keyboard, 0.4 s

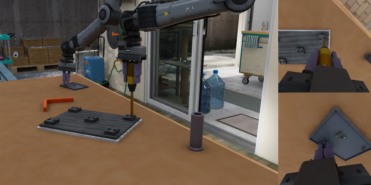R -416 381 1616, -9 97 -22, 99 12 12, 8. L -24 227 1046, 0 100 0, 85 0 -53, 35. Base. Camera 400, 0 26 97, 100 -1 0

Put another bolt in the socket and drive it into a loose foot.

R> x8 L> x10
